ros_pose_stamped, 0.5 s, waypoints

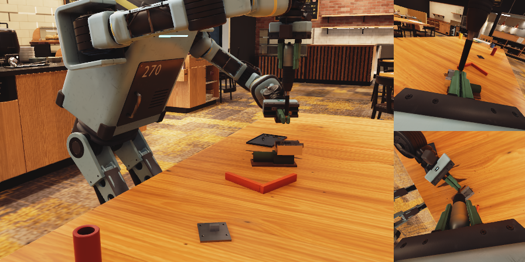R 527 52 286, 1 0 -100, 100 -7 1, 32. L 523 62 120, 44 -88 -17, -89 -45 0, 3. Base. Camera 851 -1086 369, -47 85 -24, 87 49 -1
right_pose: {position: {x: 0.5270, y: 0.0520, z: 0.2862}, orientation: {x: 0.732, y: 0.681, z: 0.003, w: 0.001}}
right_gripper: {position: 0.0321}
left_pose: {position: {x: 0.5228, y: 0.0621, z: 0.1197}, orientation: {x: 0.651, y: -0.402, z: 0.548, w: 0.338}}
left_gripper: {position: 0.0026}
base: {forward: 0.0000, left: 0.0000, turn_left: 0.000}

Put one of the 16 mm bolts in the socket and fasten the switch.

right_pose: {position: {x: 0.5252, y: 0.0517, z: 0.2844}, orientation: {x: 0.945, y: 0.328, z: 0.002, w: 0.003}}
right_gripper: {position: 0.0000}
left_pose: {position: {x: 0.5226, y: 0.0620, z: 0.1216}, orientation: {x: 0.649, y: -0.401, z: 0.550, w: 0.340}}
left_gripper: {position: 0.0000}
